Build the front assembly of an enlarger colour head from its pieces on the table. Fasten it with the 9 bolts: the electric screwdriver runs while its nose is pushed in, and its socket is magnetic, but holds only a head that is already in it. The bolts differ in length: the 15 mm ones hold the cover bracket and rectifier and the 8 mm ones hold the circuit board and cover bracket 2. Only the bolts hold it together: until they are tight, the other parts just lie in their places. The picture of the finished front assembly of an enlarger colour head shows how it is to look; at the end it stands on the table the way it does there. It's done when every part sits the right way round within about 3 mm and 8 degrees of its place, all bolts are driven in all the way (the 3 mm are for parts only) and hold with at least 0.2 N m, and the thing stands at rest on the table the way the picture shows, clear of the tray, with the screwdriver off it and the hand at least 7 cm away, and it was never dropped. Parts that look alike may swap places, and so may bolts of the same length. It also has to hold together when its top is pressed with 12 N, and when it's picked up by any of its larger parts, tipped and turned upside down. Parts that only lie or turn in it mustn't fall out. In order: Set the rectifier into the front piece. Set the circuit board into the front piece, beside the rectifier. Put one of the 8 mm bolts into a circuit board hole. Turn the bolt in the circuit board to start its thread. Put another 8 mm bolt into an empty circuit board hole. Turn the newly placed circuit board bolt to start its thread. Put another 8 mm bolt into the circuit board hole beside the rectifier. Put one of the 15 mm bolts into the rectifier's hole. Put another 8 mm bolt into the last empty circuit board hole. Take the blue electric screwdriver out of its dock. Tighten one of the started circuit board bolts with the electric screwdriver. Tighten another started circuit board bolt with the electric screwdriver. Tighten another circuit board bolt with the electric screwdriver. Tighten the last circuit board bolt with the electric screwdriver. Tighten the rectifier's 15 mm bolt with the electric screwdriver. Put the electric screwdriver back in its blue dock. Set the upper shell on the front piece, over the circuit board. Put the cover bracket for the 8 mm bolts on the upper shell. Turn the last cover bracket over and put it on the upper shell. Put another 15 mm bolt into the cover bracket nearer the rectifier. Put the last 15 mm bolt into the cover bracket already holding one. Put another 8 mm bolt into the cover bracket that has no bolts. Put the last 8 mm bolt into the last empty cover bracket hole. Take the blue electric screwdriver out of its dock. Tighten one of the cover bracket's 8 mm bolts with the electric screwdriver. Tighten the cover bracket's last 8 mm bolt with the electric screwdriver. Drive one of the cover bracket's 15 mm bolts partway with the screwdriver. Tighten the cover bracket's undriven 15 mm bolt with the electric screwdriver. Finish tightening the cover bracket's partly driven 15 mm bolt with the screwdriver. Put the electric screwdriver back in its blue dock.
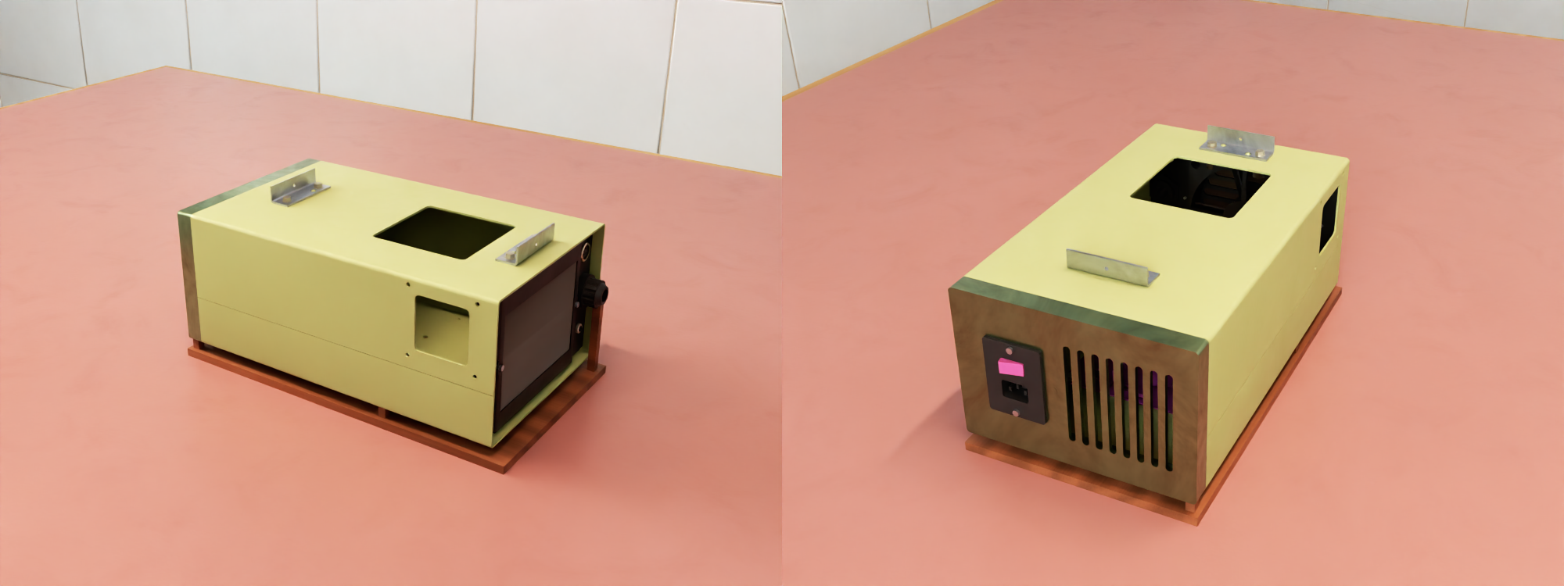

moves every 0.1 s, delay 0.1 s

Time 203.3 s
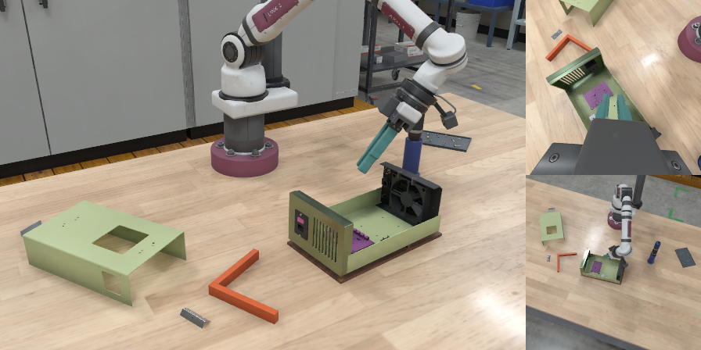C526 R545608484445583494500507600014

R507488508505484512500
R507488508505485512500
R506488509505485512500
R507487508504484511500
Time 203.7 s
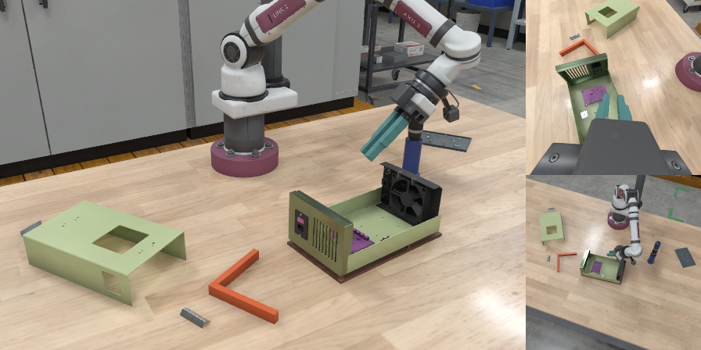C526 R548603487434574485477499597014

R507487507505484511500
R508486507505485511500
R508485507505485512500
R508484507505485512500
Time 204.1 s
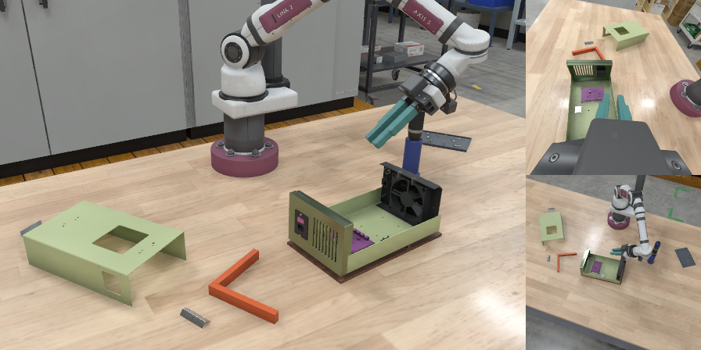C526 R551597490428565474457488589014

R508484507505484512500
R509483508504484511500
R509482508504485511500
R509481507505485512500
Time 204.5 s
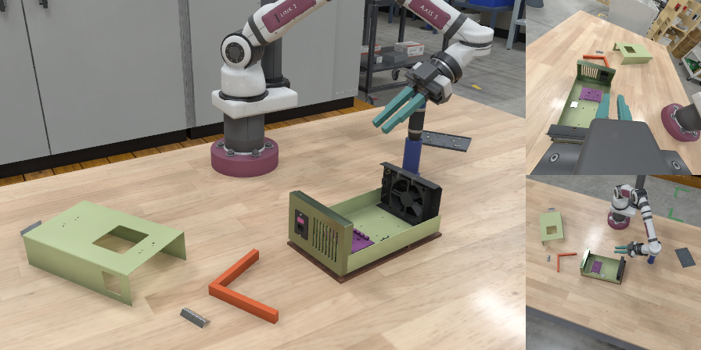C526 R555590493426555461441474576014

R509481507505485512500
R509483507505485512500
R510484507504485513500
R512484507504485513500
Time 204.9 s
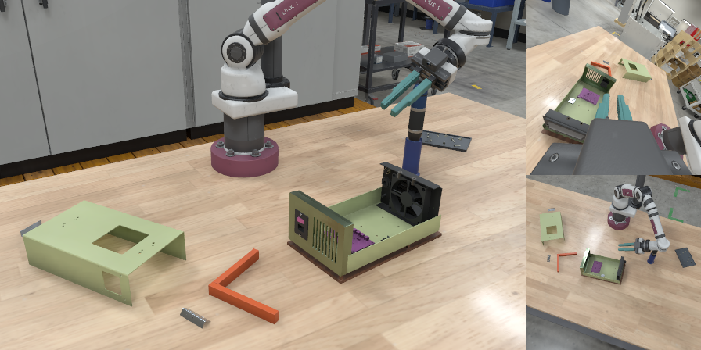C526 R558583495427546449432458560014

R513484507504485513500
R514486508504486513500
R515487509504486513500
R516489509503486513500
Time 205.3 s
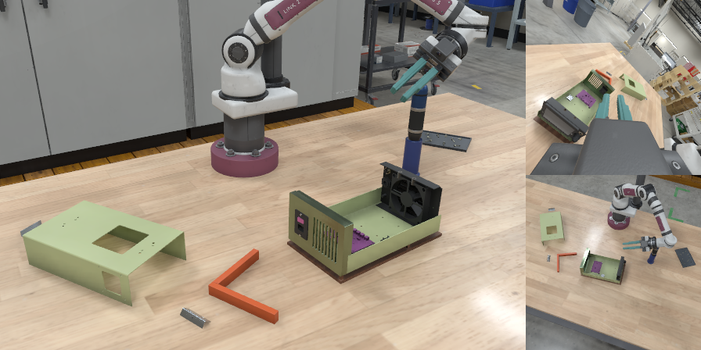C526 R564577498432536436430443542014

R518491510502486514500
R519493510502486514500
R520495511502486514500
R521497512502486514500
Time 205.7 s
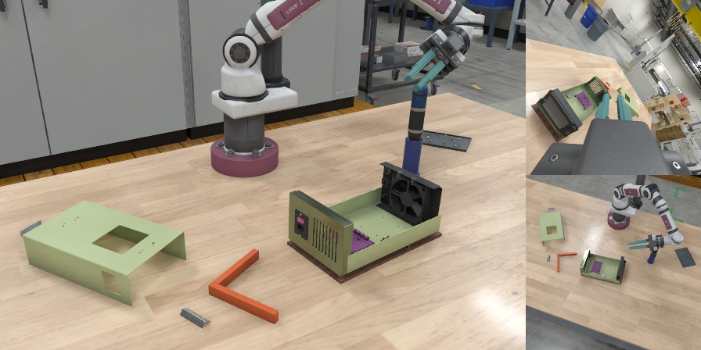C526 R572573502440527425436428526014

R522499514501486514500
R522501515500486514500
R522502516500486515500
R522504516500487515500
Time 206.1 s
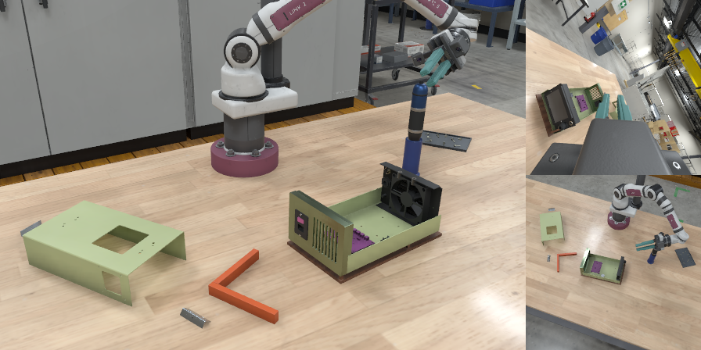C526 R581573508451516414448416514014

R521506517499487515500
R520507519498487515500
R519509520498487515500
R518510520498488515500
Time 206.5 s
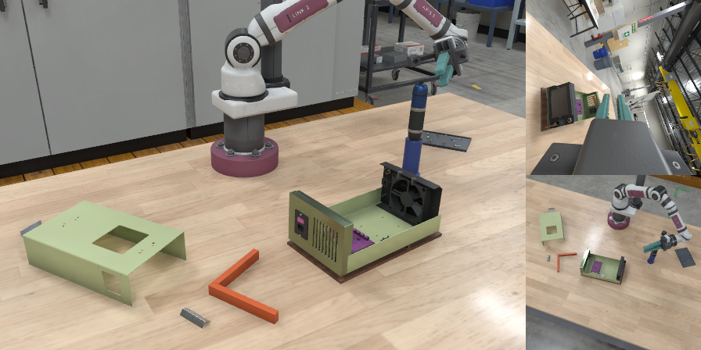C526 R590575516466506406465406507014

R517510520498488516500
R516511520497488516500
R514512520497488516500
R513513520497488515500
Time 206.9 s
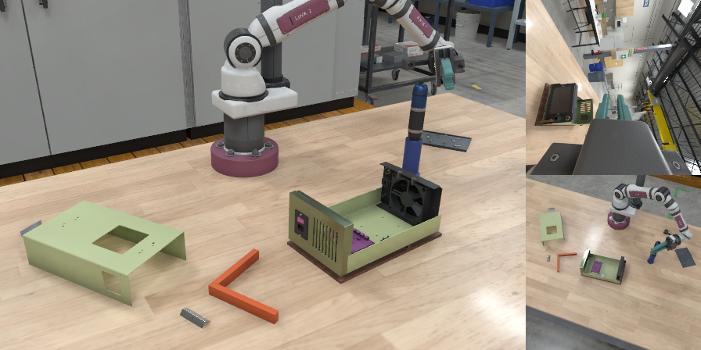C526 R597580524482496402486401506014

R512513520497488515500
R511513520497488516500
R510513521496489516500
R510514522496489516500
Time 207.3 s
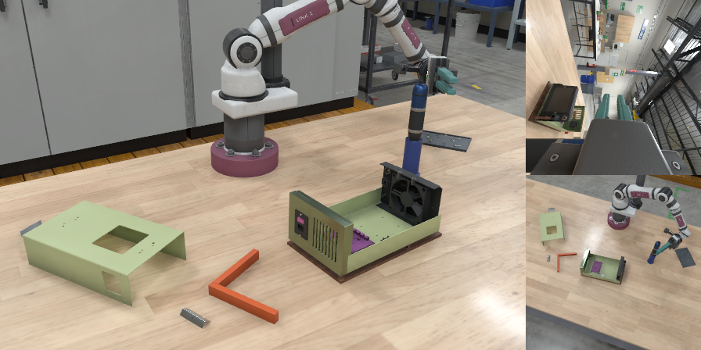C526 R601585533500489401507401511014

R510515522496489516500
R509514522496488516500
R509514522496488516500
R508514522496489515500
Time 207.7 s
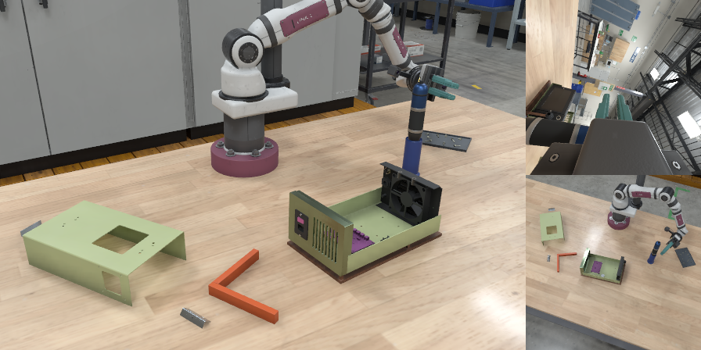C526 R605591542519485403527406520014

R508514523496489515500
R507513524496489516500
R506512524496489516500
R506513524496488516500
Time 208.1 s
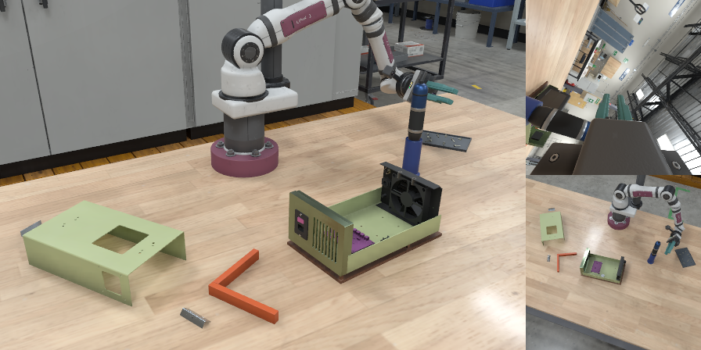C526 R608597552537486408543415531014

R506514524496488516500
R506514524496489516500
R505514524495489516500
R505514524495488516500
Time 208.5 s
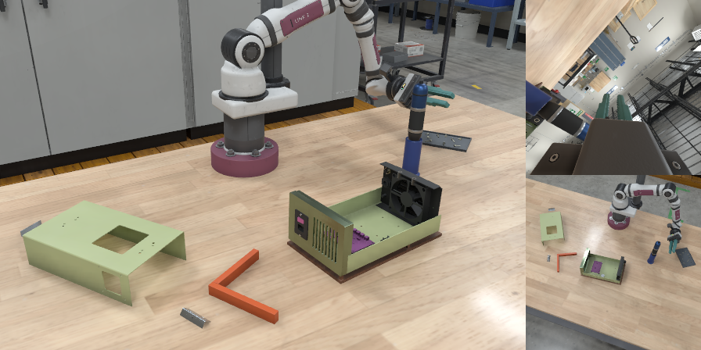C526 R611603562554491417555429544014

R504514524495488515500
R504514524496488515500
R504515524495489516500
R504515525495489516500
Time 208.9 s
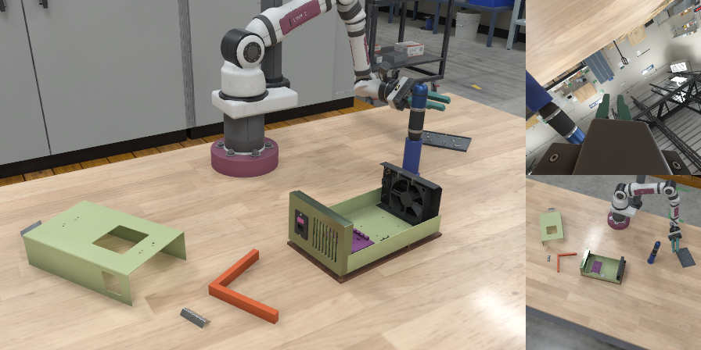C526 R612609572569498427560445558014

R503516525495488515500
R503516526495487515500
R503516525495488515500
R503514522496490513500
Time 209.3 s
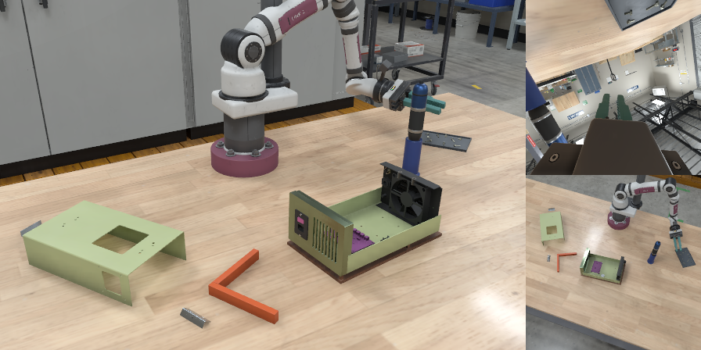C526 R613616582579509439559464572014

R502508512498494508500
hold
hold
hold
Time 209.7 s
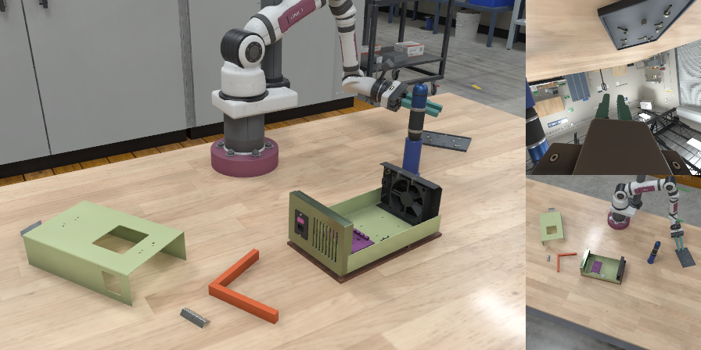C526 R614618587582515445557471577014

hold
hold
R500502502499499501500
R501508511498495506500
R502515520496490512500
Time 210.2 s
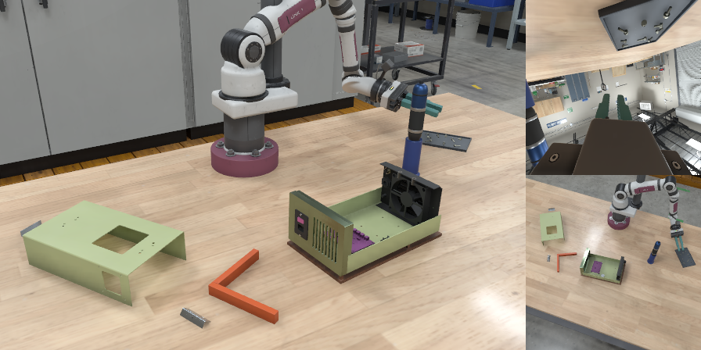C526 R614620588583517447556474579014

R502518524495488515500
R502519525494487515500
R501519525495487515500
R500521523495488514500
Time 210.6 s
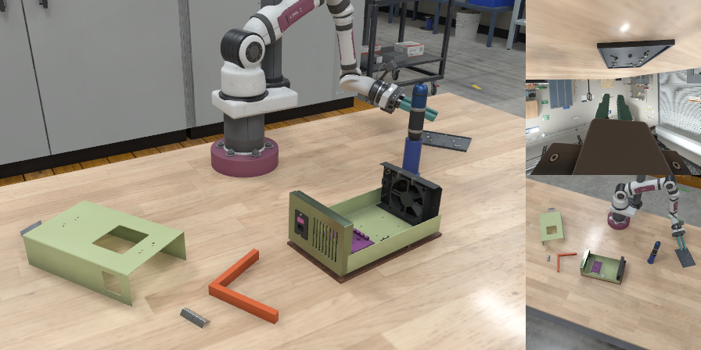C526 R615628598586531459545491589014

R499523518496490511500
R500525512498493508500
R501523506
R501518502500498502500
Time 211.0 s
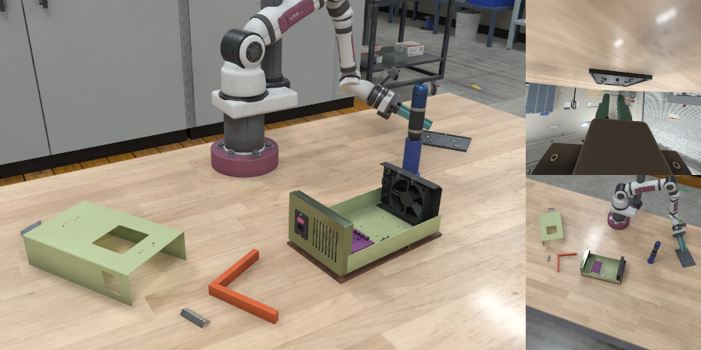C526 R614637604586539466537500593014

R500510500
hold
hold
hold
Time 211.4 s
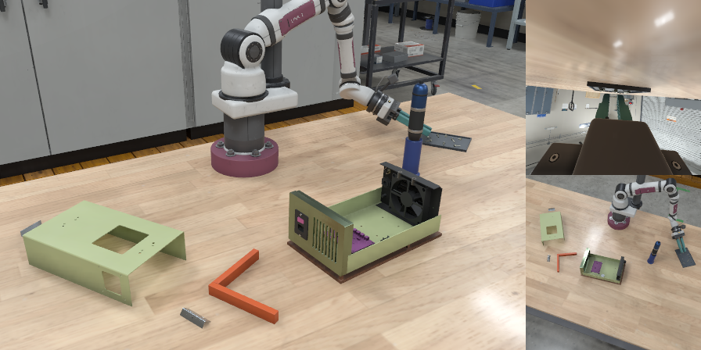C526 R614640604586540467535500594014

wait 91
R500501501500499500500
R500503501500496500500
R501505501500494500500
R501506501500493500500
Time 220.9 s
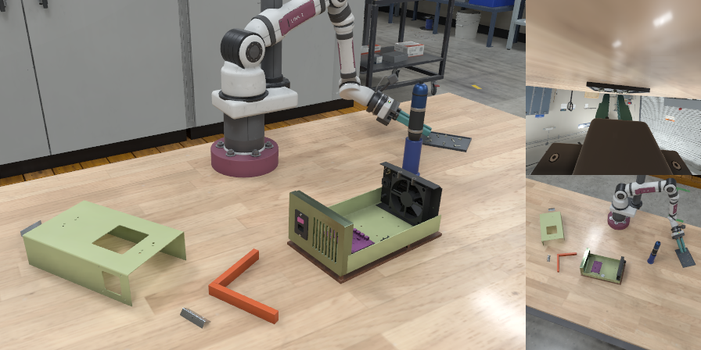C526 R614641604587540470532500595014

R500506502500493500500
R500505502500494500500
R500503501500496500500
R500502500500498500500
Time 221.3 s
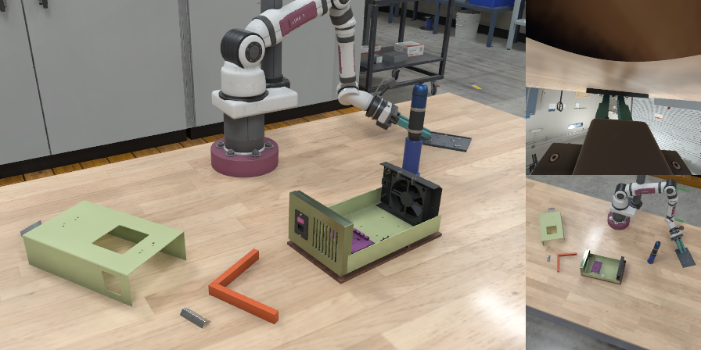C526 R615643605589540478524500597014

hold
hold
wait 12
R500501499500500501486
hold
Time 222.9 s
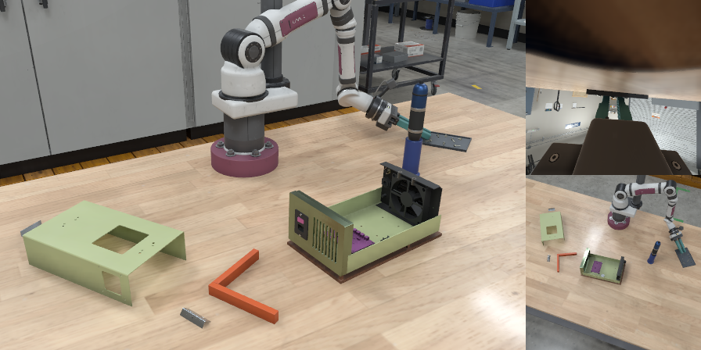C526 R615643605590539479523500597014

hold
R499501500500500500500
hold
hold
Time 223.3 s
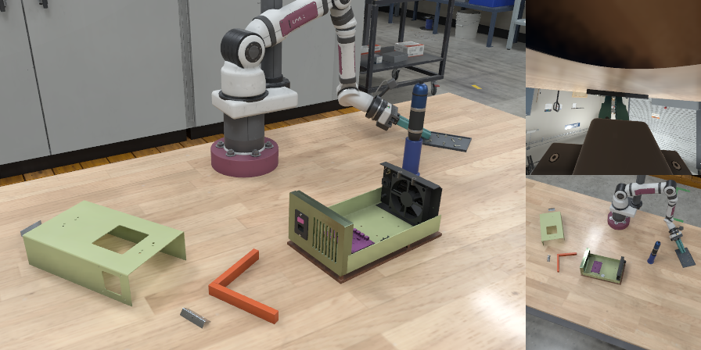C526 R615643605590539480522500597006

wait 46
R500497499
R499491499
R501483496501501501500
R505477492503501502500
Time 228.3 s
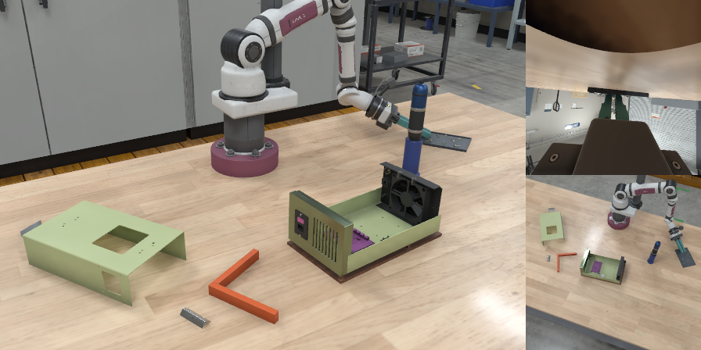C526 R614640605589540480522500597006

R511478481506502504500
R517481469510504507500
R520484460513505509500
R519485455515505510500
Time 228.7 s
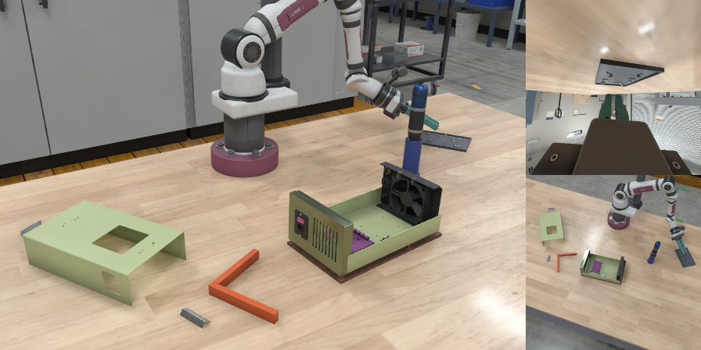C526 R620632595585549481526491596006

R517485453515505510500
R517483454515505509500
R518481456514505509500
R517479457514505509500
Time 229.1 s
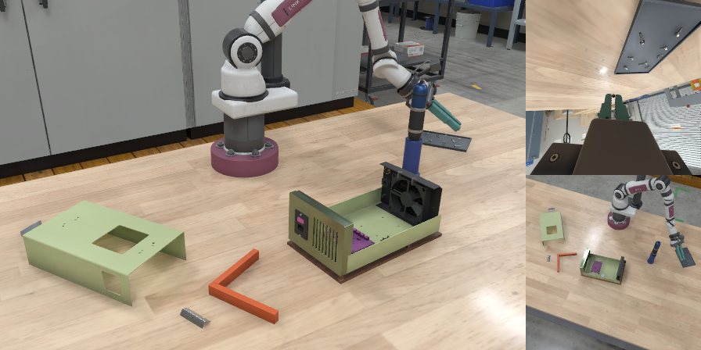C526 R627625577577563488535475590006

R514480456513505510500
R510484453512506510500
R506488452511506510500
R501493452508507510500
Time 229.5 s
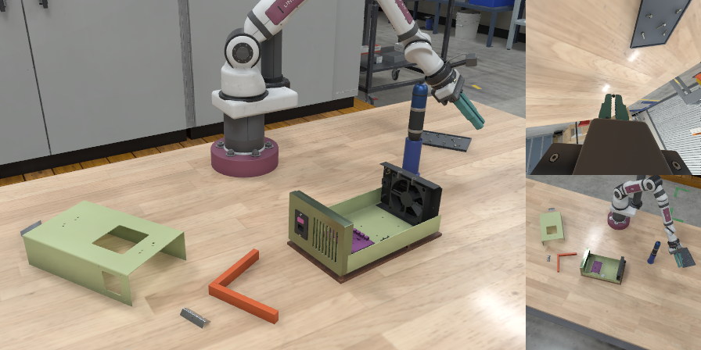C526 R633618559566575495546464581006

R496497451506508510500
R490501447505509510500
R486502447505510509500
R482503448504510509500
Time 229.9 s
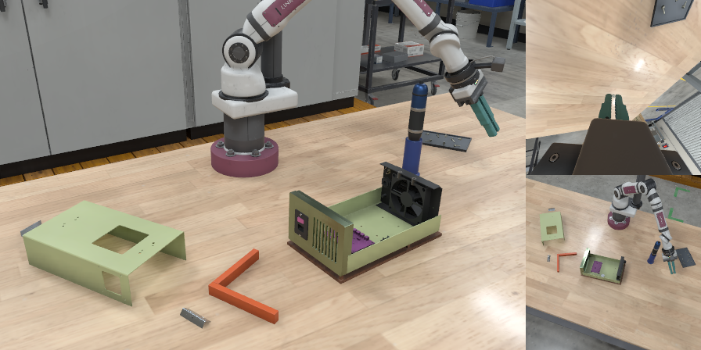C526 R631616538555584497559464572006

R478504449503510509500
R475505449503509508500
R474506450504509507500
R474505451504509506500
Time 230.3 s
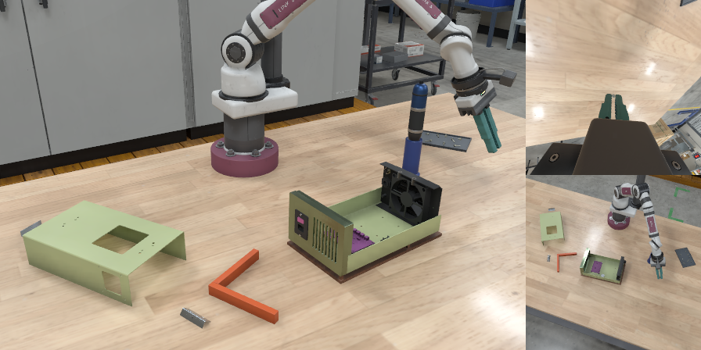C526 R622618517545589496572467561006

R475503452504509506500
R476501451504509506500
R475500450503509506500
R474500452503509507500
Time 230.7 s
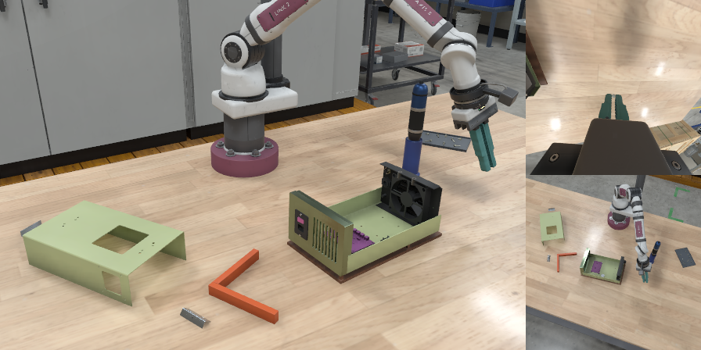C526 R612618497537593497582469549006

R473501454503510507500
R470502456503510507500
R465502458503509506500
R461504462504509507500
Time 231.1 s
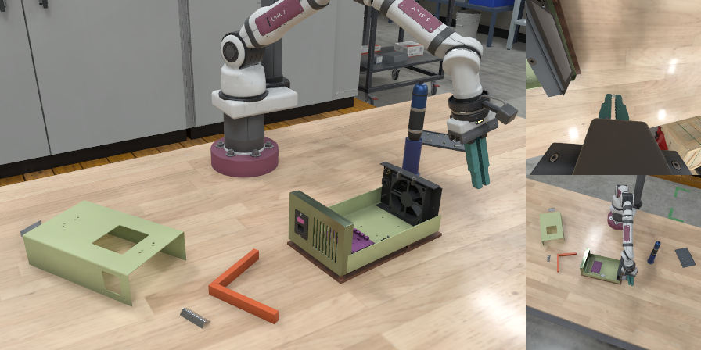C526 R600619478527596498590475536006

R457505467505510507500
R453503471505510507500
R450503475505509507500
R449504481506509508500
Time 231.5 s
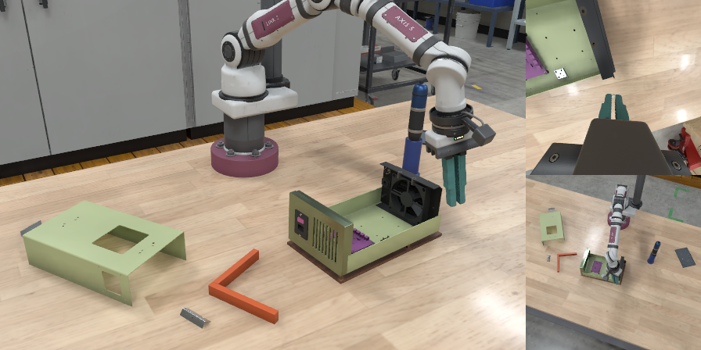C526 R582620465519598502596481522006

R447506486506509508500
R446505490505509508500
R446505492505509508500
R447505493505509508500
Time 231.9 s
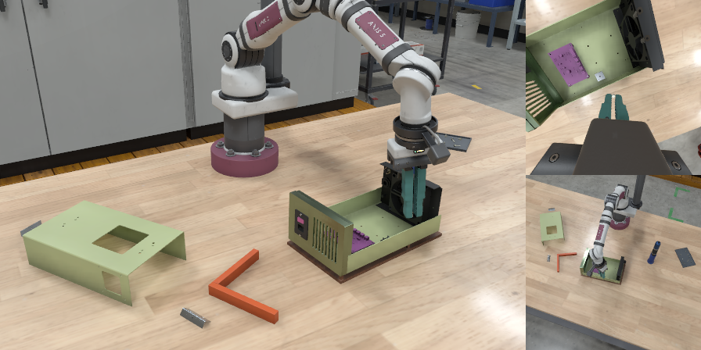C526 R561622459510599507599490508006

R453507493505508507500
R464512495504506505500
R477519497502504503500
R487524499
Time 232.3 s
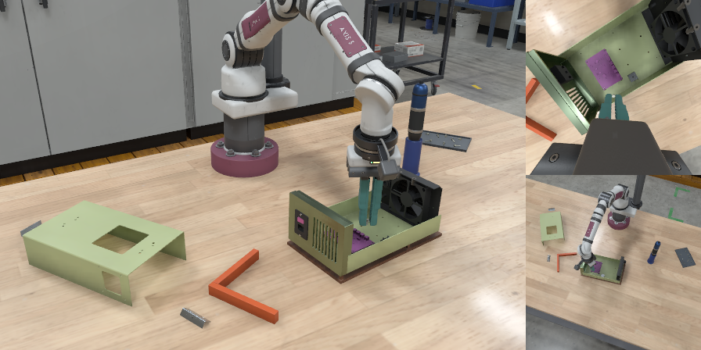C526 R543625456503599513600497497006

R495524500500500501500
R498521501
R500514501
R500507500
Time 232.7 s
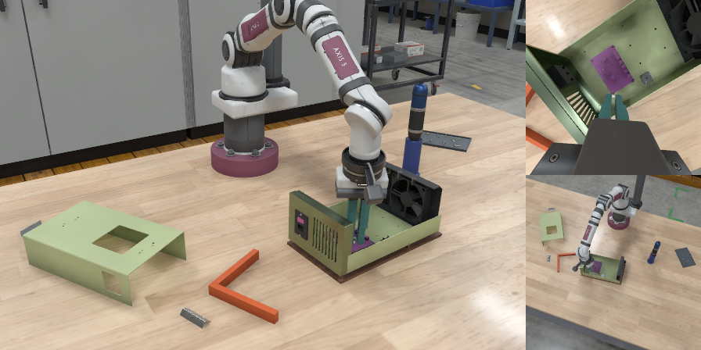C526 R541635456502599514600499496006

hold
hold
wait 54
R500501500
R499502501
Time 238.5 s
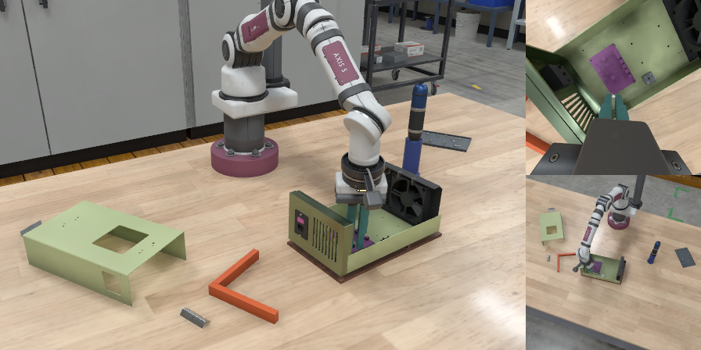C526 R541635456502599514600499496006

R499503501500500499500
R499503500
hold
R500501500
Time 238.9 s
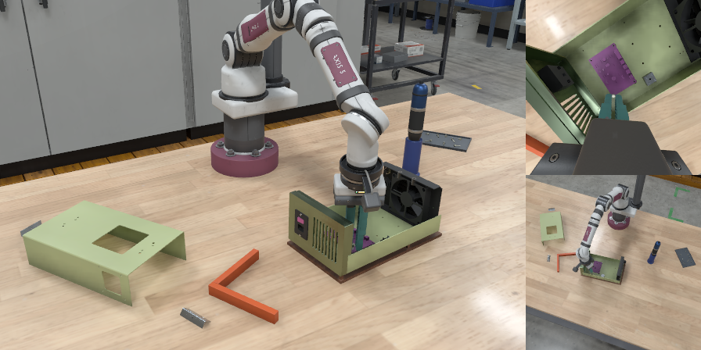C526 R541637456503599514600498496006

hold
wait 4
R500500499
hold
R500500499
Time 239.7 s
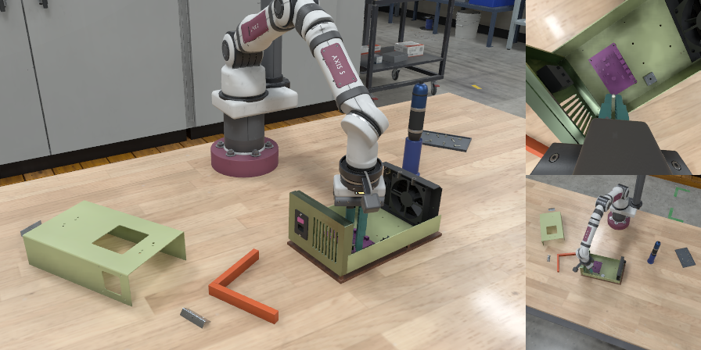C526 R541637456503599514600498496006

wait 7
R500501500
R500502500
R500503500
hold
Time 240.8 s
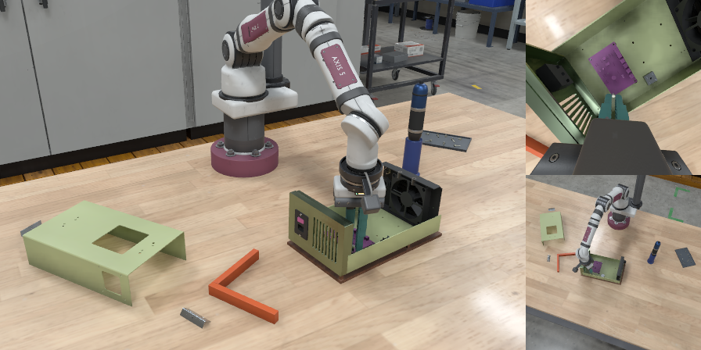C526 R541637456503599514600498496006

R500502500
R500502500
hold
hold
